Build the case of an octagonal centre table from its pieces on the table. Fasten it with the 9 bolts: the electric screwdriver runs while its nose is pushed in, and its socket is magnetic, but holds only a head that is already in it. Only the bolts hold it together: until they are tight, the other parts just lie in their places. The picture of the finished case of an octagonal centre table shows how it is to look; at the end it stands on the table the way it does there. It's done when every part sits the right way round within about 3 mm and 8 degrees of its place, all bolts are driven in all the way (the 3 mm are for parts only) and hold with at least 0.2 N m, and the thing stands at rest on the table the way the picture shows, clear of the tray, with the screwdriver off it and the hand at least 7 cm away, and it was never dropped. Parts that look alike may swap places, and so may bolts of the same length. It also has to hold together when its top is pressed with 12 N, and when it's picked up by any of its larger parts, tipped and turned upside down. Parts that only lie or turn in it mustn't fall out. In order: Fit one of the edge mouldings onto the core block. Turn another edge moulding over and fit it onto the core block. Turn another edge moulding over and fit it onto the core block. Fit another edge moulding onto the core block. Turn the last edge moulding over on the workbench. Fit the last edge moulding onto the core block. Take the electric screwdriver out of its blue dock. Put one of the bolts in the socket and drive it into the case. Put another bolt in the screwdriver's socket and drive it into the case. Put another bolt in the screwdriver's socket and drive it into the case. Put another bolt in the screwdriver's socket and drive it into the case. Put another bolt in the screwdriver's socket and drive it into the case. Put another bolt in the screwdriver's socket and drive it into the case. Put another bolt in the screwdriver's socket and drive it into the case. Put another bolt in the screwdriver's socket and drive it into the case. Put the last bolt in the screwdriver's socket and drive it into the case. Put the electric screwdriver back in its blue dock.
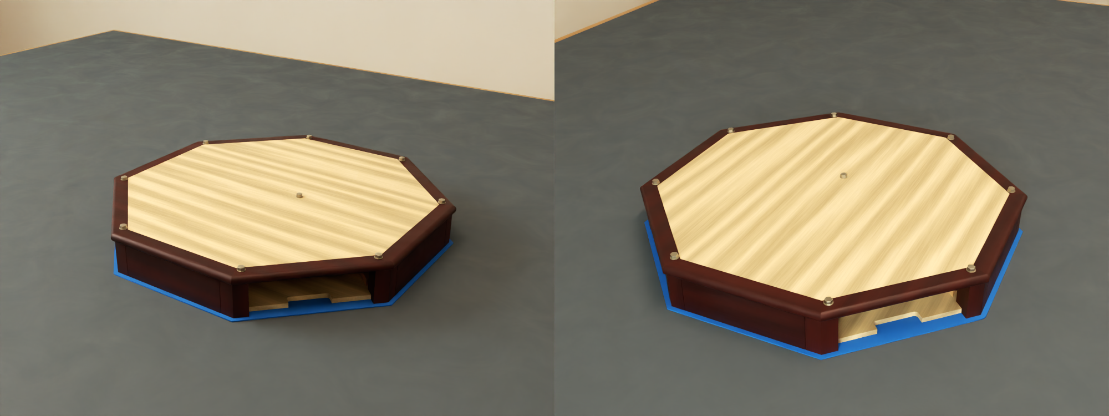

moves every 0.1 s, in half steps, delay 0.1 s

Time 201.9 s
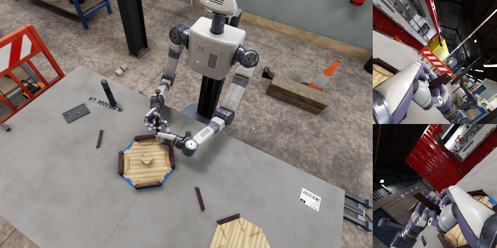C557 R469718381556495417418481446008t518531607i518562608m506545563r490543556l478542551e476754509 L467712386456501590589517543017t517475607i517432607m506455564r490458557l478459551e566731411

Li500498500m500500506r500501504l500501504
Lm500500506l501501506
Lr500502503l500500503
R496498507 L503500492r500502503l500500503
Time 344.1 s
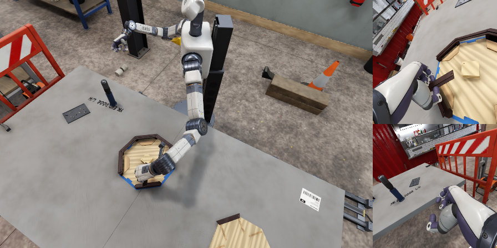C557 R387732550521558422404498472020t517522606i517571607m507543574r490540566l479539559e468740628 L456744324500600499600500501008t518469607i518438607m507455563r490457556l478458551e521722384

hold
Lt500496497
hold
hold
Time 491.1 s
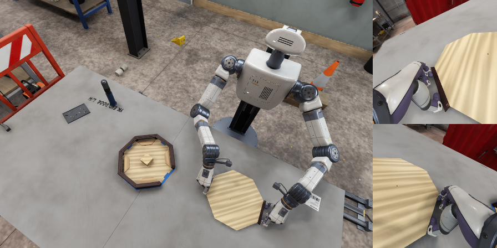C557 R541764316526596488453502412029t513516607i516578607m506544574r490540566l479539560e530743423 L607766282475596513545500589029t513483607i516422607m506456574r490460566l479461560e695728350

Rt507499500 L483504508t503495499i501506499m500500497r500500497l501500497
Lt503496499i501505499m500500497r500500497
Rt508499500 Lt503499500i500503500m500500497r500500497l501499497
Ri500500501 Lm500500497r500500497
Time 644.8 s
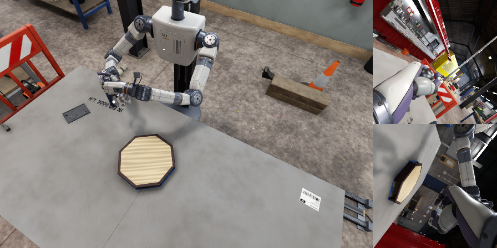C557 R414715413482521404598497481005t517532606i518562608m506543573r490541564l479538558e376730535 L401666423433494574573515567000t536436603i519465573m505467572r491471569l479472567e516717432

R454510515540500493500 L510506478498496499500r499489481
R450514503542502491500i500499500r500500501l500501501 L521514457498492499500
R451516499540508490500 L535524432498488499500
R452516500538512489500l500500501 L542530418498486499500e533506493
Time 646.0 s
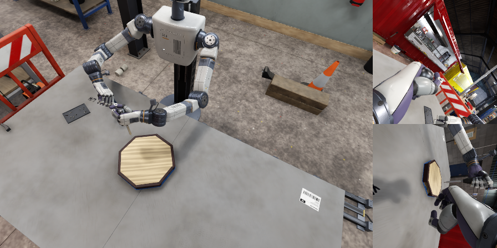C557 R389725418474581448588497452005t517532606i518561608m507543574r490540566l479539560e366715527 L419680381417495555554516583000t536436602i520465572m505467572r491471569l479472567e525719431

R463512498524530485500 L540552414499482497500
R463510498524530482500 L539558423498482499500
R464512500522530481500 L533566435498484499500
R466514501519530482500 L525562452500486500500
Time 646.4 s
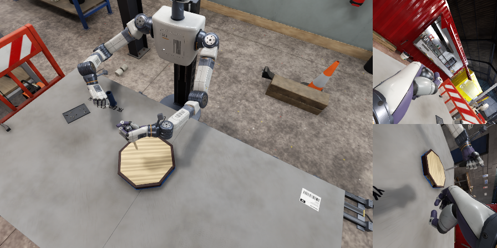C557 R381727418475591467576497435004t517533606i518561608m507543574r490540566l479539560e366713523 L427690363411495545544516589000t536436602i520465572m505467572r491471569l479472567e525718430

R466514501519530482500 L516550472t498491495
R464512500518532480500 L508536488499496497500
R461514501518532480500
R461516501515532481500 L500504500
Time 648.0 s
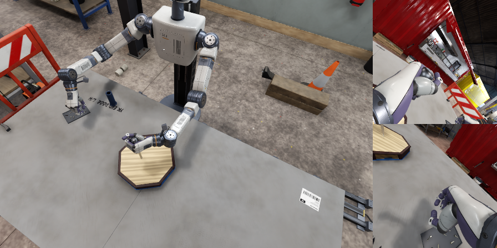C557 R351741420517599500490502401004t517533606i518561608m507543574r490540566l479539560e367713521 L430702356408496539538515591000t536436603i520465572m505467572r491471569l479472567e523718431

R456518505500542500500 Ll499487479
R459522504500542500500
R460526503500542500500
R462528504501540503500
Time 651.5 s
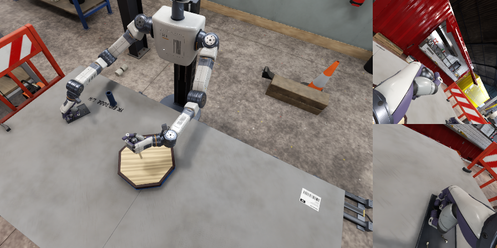C557 R327763422511599487416502445004t517533606i518561608m507543574r490540566l479539560e372721520 L430702356408496539538515591000t536436602i520465572m505467572r491471569l479472567e523718431

hold
hold
hold
Lr498489481
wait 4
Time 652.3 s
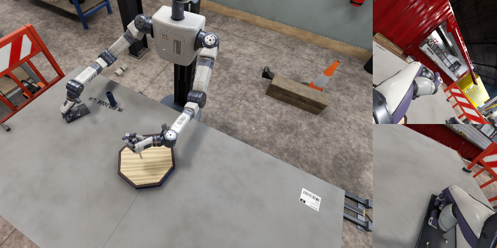C557 R327763422511599487416502445004t517533606i518561608m507543574r490540566l479539560e372721520 L430702356408496539538515591000t536436603i520465572m505467572r491471569l479472567e523718431

Lr499489481
hold
Ll498487479
hold
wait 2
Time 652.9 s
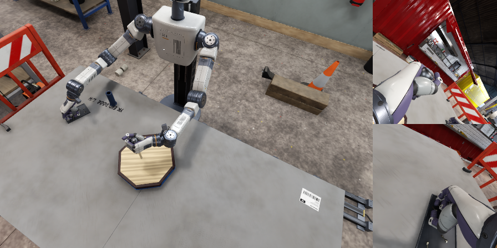C557 R327763422511599487416502445004t517533606i518561608m507543574r490540566l479539560e372721520 L430702356408496539538515591000t536436603i520465572m505467572r491471569l479472567e523718431

hold
hold
hold
hold
hold
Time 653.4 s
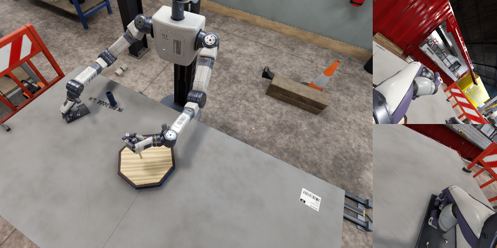C557 R327763422511599487416502445004t517533606i518561608m507543574r490540566l479539560e372721520 L430702356408496539538515591000t536436603i520465572m505467572r491471569l479472567e523718431

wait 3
Lt498490494
hold
hold
Li501492482
hold
hold
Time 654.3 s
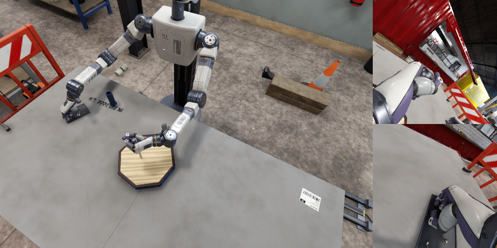C557 R327763422511599487416502445004t517533606i518561608m507543574r490540566l479539560e372721520 L430702356408496539538515591000t536436603i520465572m505467572r491471569l479472567e523718431

hold
hold
hold
hold
hold
hold
Ll499487479
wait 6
Lt497490493
Li502492482
R500500500 L499502502
R498502499 L498504503
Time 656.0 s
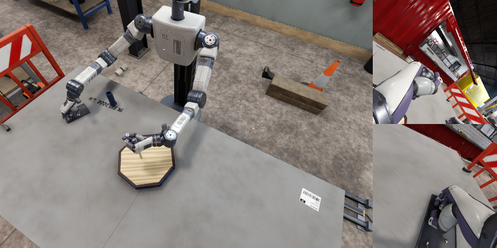C557 R327763422511599487416502445004t517533606i518561608m507543574r490540566l479539560e372721520 L430702356408496539538515591000t536435602i520465572m505467572r491471569l479472567e523718431

R501506498 L498504503
R500508500 L499502502
L500502500
L502504501l498487479
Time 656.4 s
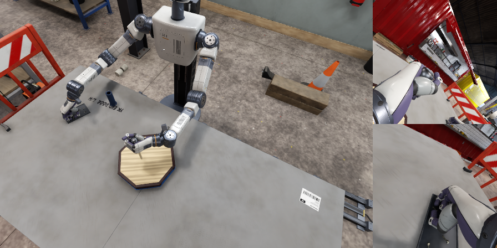C557 R327764421511599487416502445004t517533606i518561608m507543574r490540566l479539560e373721520 L430703356408495539538515591000t536435602i520465572m505467572r491471569l479472567e523719431

hold
L499502502t498491495
hold
R500502500i499500500
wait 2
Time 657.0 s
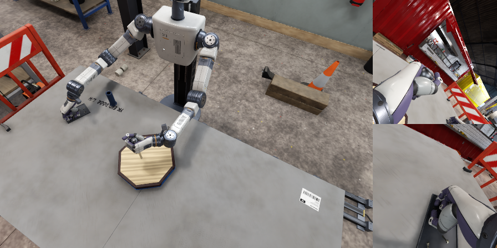C557 R327764422511599487416502445004t517533606i518561608m507543574r490540566l479539560e373721520 L430703356408496539538516591000t536435602i520465572m506467572r491471569l479472567e523719432

hold
Rt500499501
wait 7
Lt497490493
Ri499499501
Rt500498501
hold
hold
hold
Lt497491495
hold
Rt500500501
Ri500501500
hold
Ri500500499
Lt498490494
Rt500499500 Ll499487479
hold
hold
hold
hold
hold
hold
Li501492482
Rt501500500
Rt501500500
Rt500501500
Rt499500500 Ll498487479
Lt497490493
Ri500501501
hold
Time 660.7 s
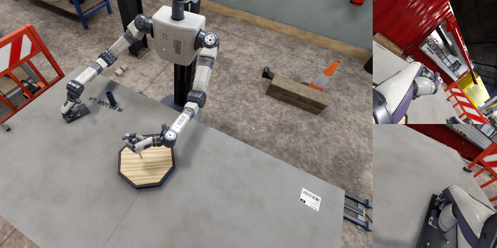C557 R327764422511599487416502445004t517533606i518561608m507543574r490540566l479539560e373721520 L430703356408496539538516591000t536435602i519465572m506467572r491471569l479472567e523719432

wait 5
Ri499501501
Rt500501501i499500501 Lt498491495i502492482
Rt500504501i500495501 L501498498
R500504500 L501496498
R502498501t500503500i501494500 L500494500
Rt500502500i501495500 L498496499
Ri501495500 L497498501
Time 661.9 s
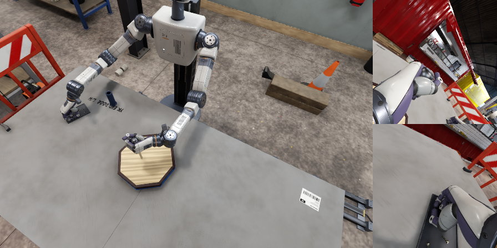C557 R327764422510599487416502445000t517537607i519556608m507543574r490540566l479539560e373721520 L430703356408496539538515591000t536436603i520465572m506467572r491471569l479472567e523719432

R500506500t500502500i500497499 L499500502500500500500
Rt500504500
R500504500t500500499i500499499 L500500500
Rt501502499i501496498m500501498r500500499l500500499
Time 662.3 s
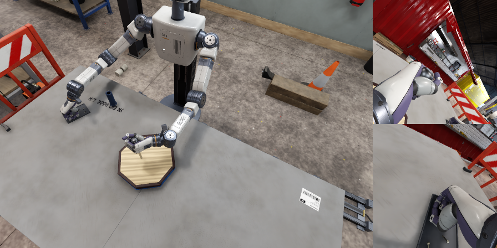C557 R327764422511599487416502445000t517539606i519552608m507543574r490540566l479539560e373721520 L430703356408495539538515591000t536436603i520465572m506467572r491471569l479472567e523719432

Rt501502498i501495497m500500497r500500497l501500497 Lt497490493
R500500500i501496498m500500497 Lm499489482
R502496501t501504498i501495498m500500497r500500497l501501497
R502488501m500500497r500500497l501500497
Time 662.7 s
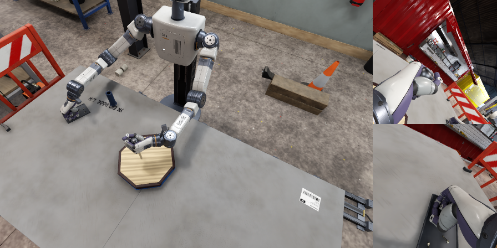C557 R327764422511599487416502445000t518539606i519551608m507543572r490540564l479539557e373721520 L430703356408495539538515591000t536435602i520465572m505467572r491471569l479472567e523719432

R499480502t500504498m500500497r500500497l500500498
R497482501m500500497r500500497l500500498 Lm500489482
Rm500500497r500500497l500500498 Lt498491495
Rm500500497l500501498
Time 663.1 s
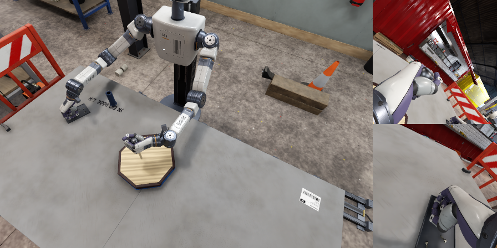C557 R327762422511599487416502445000t518538606i520551608m507544568r490540560l479539554e372720520 L430703356408495539538515591000t536435602i520465572m505467572r491471569l479472567e523719432

Rm500500497r500501498
Rl500501499
Rm500501498l500501499
Rr499501499
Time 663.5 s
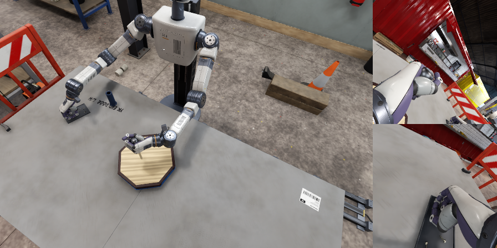C557 R327761422511599487416502445000t518538606i520551608m507544563r490541557l479541552e372720520 L430703356408495539538515591000t536436603i520465572m505467572r491471569l479472567e523719432

Rm500501499l500501499
Rr500501499
R500498500r500501499
hold
Rr500501499
hold
hold
Lr499489482
hold
hold
Lt497490493
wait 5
L500502500t497491495m500489482
L500504500
L500504500
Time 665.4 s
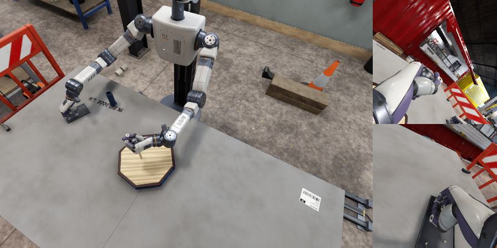C557 R327761422511599487416502445000t518538606i520551608m507545563r490543556l478542551e372720520 L430704356408495539538515591000t536435602i520465572m505467572r491471569l479472567e523719432

L500504500
L500504500
hold
L501502503
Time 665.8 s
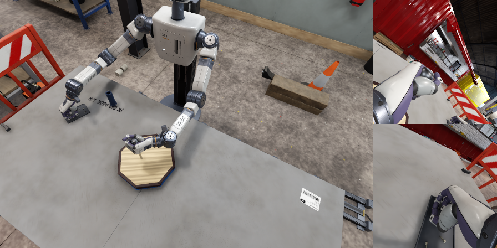C557 R327761422511599487416502445000t518538606i520551608m507545563r490543556l478542551e372720520 L430705356408495539538515591000t536436603i520465572m505467572r491471569l479472567e522719432

L501502503
hold
Rt501504498 L500500500
Lt498490494
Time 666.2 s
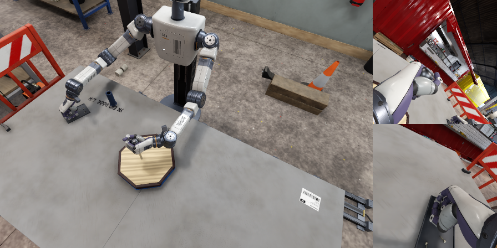C557 R327761422511599487416502445000t518538606i520551608m507545563r490543556l478542551e372720520 L430705356408495539538515591000t536436603i520465572m505467572r491471569l479472567e522719432

hold
hold
Li501492482
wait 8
Li502492482
hold
Lt497490493
hold
hold
hold
Lr498489481l499487479
hold
hold
hold
hold
hold
Lt498491495
hold
hold
Ll498487479
hold
hold
Lr499489481
R502498501500498500500
R510486499500490500500 L500502500
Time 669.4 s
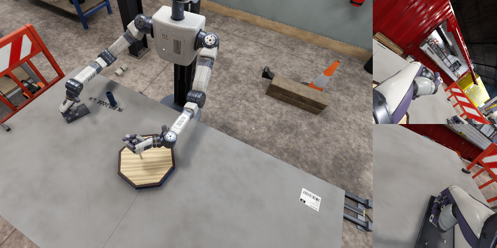C557 R327761422511599487416502445000t518538606i520551608m507545563r490543556l478542551e372720520 L430705356408495539538515591000t537436603i520465572m506467572r491471569l479472567e522719432

R516474498500482500500 L500506500
R524468496498472499500 L500510500t497490494
R529468495500464500500 L500512500
R532468495500460500500 L500512500
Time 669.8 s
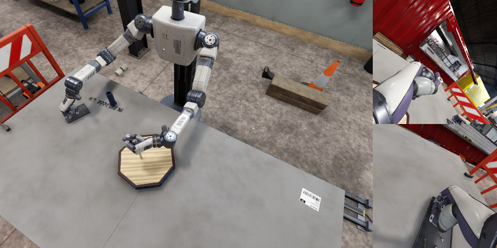C557 R330757421512599488423502436000t518538606i520551608m507545563r490543556l478542551e371719521 L430706356408496539538515591000t537436603i520465572m506467572r491471569l479472567e522719432

R533468493500460500500 Lt497490493
R533470493501460498500 L501510498
R532472492501460498500 L501510498
R533476490500460500500
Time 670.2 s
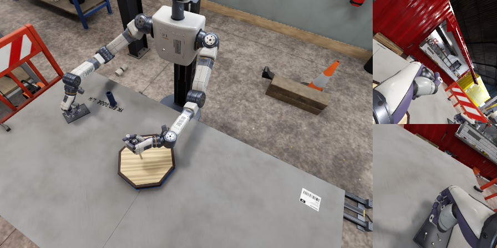C557 R336751421515599492443502418000t518538606i520551608m507545563r490543556l478542551e369717523 L430706356408496539538516591000t536435602i520465572m506467572r491471569l479472567e522719432

R535476490498460499500 L501510498i501492482
R537478491500460500500
R538478489501458498500 L501512498
R540482490500460500500 Lr499489482
